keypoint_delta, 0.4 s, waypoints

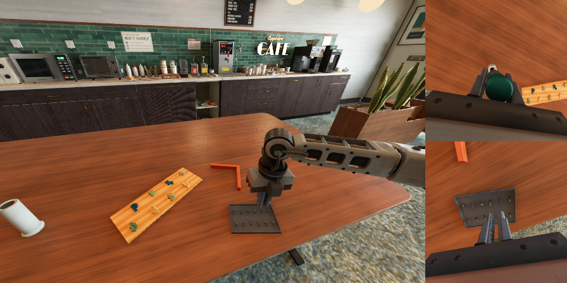R 153 389 295, 0 100 -1, 99 0 10, 9. L -546 142 256, -18 94 29, 86 0 51, 33. Base. Head -10 31. Camera 459, 0 51 86, 100 0 0

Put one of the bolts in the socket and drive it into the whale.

R486534499496500507505500497 L500499500492500494509500505 B500500500
